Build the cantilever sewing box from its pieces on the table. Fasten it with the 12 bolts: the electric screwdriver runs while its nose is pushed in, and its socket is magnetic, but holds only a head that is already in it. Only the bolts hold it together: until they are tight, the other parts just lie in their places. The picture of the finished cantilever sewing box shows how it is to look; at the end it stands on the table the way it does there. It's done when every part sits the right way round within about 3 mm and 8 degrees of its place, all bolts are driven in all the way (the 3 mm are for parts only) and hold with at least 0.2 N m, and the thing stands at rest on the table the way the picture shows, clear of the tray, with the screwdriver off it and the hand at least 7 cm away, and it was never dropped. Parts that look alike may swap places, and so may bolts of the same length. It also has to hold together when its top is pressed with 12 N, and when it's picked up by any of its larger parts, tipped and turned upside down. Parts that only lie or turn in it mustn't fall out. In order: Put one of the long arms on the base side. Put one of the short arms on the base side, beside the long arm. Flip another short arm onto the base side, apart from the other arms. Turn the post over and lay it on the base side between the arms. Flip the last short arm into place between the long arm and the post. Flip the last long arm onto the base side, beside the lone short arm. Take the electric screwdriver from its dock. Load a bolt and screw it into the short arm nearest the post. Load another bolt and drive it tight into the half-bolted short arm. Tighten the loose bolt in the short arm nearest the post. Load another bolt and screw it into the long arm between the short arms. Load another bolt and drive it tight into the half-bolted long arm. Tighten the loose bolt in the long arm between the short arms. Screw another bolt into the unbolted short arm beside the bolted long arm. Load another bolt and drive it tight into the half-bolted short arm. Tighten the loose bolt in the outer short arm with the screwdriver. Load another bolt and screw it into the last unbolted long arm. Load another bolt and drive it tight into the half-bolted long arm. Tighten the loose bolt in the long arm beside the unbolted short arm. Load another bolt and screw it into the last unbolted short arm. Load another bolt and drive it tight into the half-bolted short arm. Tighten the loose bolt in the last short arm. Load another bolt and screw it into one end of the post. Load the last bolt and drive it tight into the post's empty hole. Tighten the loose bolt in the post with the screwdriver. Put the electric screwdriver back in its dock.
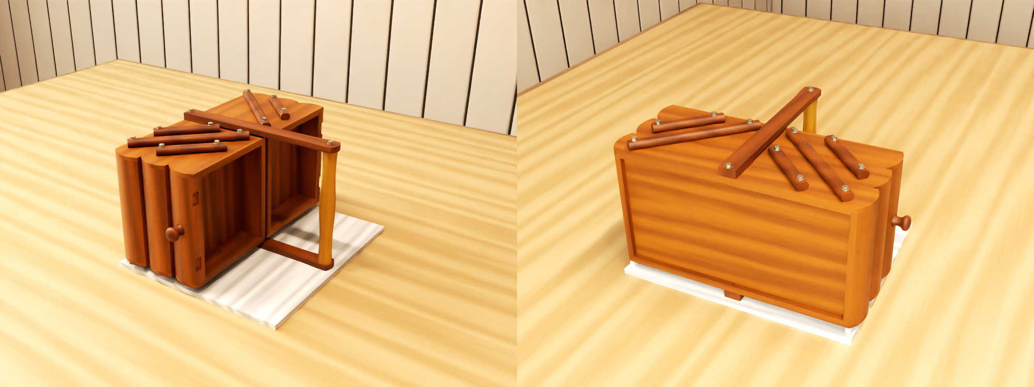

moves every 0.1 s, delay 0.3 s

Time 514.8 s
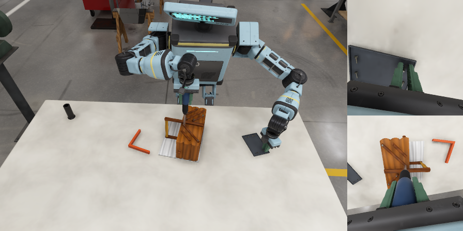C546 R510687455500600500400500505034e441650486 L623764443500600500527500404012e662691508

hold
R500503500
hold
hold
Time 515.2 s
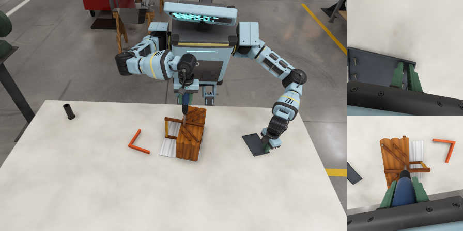C546 R510687455500600500400500505034e441650486 L624765443500600500527500404012e662691508

hold
hold
hold
hold
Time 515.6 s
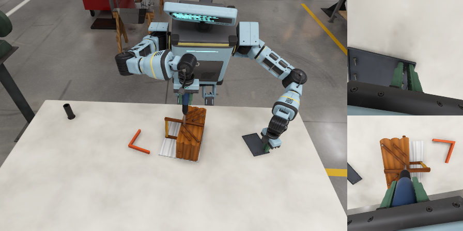C546 R510687455500600500400500505034e441650486 L624765443500600500527500404012e662691508

hold
hold
hold
hold
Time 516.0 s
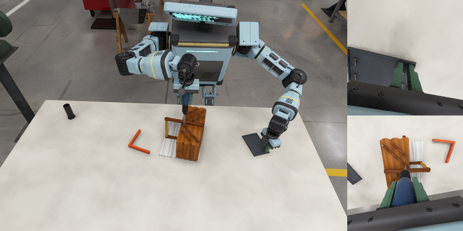C546 R510687455500600500400500505034e441650486 L624765443500600500527500404012e662691508

R500503500 L498501499
R500504500
L499501500
L500501500
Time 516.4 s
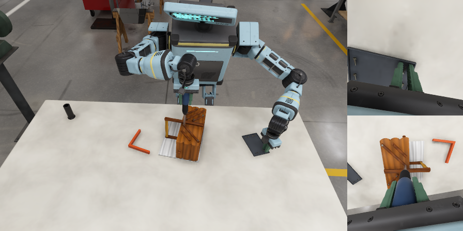C546 R510687455500600500400500505034e441650486 L624765443500600500527500404012e662691508

L500501500500500500488
hold
R499504499
hold
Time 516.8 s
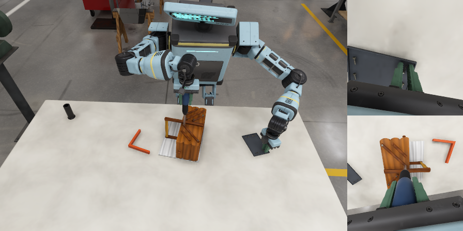C546 R510687455500600500400500505034e441650486 L623765443500600500527500404012e661692508

hold
R500503500
hold
hold
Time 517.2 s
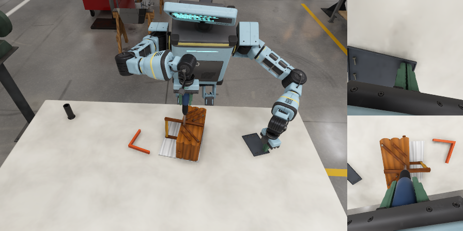C546 R510687455500600500400500505034e441651486 L623765443500600500527500404002e661692508

hold
hold
R500504500 L500500500
L500497500
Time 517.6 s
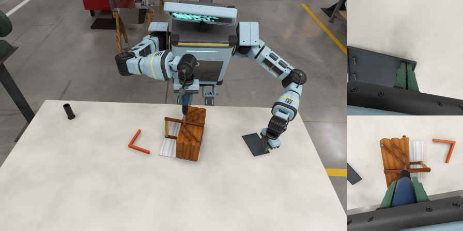C546 R510688455500600500400500505034e441651486 L623765443500600500527500404002e661692508

L500493500
L500488499
L499489500
L499494500
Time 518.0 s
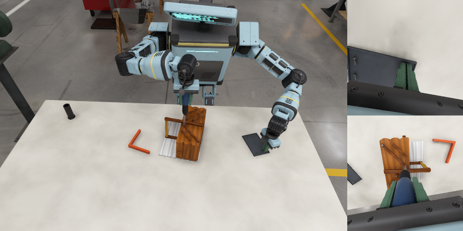C546 R510688455500600500400500505034e441651486 L623765443500600500527500404002e661692508

hold
hold
hold
R500504500
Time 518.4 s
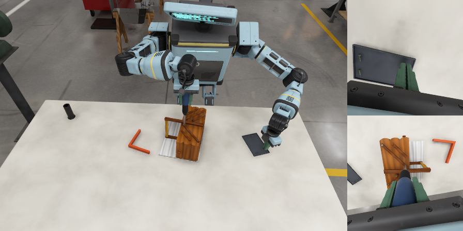C546 R510688455500600500400500505034e441651486 L623760443500600500527500404002e662690508

hold
hold
hold
hold
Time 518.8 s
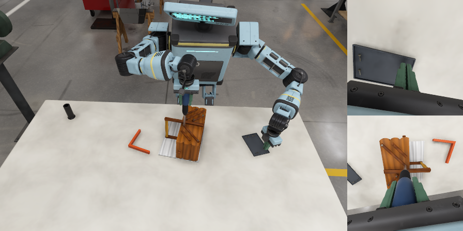C546 R510688455500600500400500505034e441651486 L623760443500600500527500404002e662690508

Re499499501
hold
hold
hold
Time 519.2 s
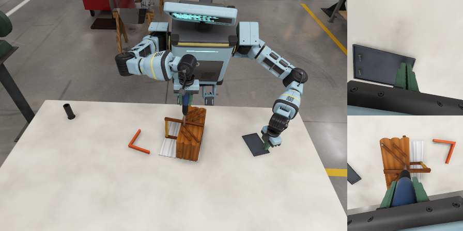C546 R510688455500600499400500504034e441651486 L623760443500600500527500404002e662690508

R499504499
hold
hold
R500503500
